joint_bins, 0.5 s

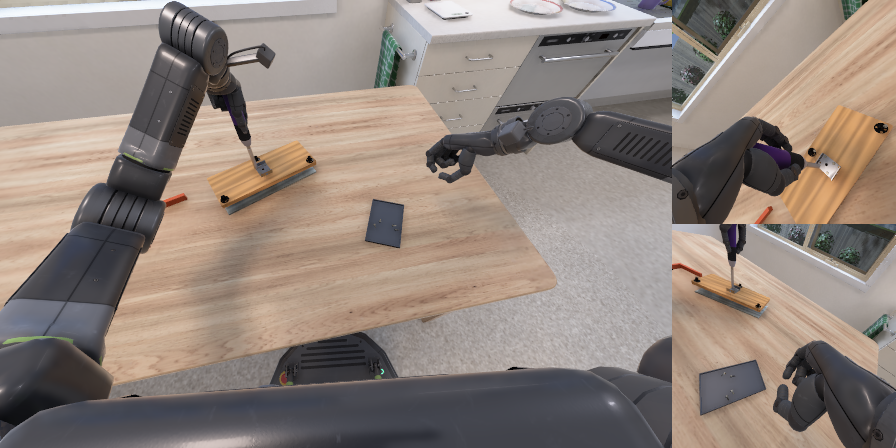R joints 112 71 -116 104 112 -41 -2, 482 -271 154, -13 28 -95, 87 49 2, 2, tips 17 35 106, 18 59 107, 6 43 74, -10 40 66, -22 39 60. L joints 71 20 -37 80 27 -102 35, 633 200 207, -8 7 -99, -98 -18 6, 21, tips 23 -30 123, 24 -65 125, 6 -66 125, -10 -43 56, -22 -42 51. Torso joints 241. Base. Head -3 53. Camera 109 -6 555, 53 -3 -85, -6 -100 0

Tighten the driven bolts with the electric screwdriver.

128 127 128 127 128 128 128 3 128 128 128 128 128 128 128 128 128 128 128 128 128 128 128 122 129 127 130 126 132 130 13 129 126 126 127 130 127 128 130 128 128 128 128 128 128 128 128 128 128 128 128 128
